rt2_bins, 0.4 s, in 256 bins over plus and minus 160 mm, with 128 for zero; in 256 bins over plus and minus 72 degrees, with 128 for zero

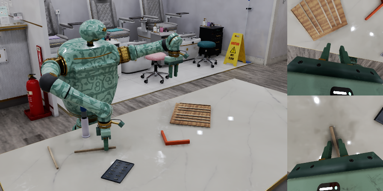R 533 -171 15, 0 -1 -100, 90 -44 0, 22. L 464 359 280, 0 -1 -100, 0 -100 1, 30. Base. Camera 1656 -794 816, -73 57 -38, 61 79 0

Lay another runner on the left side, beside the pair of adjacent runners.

0 129 128 127 128 128 128 255 128 128 128 128 128 128 186 128 128 128
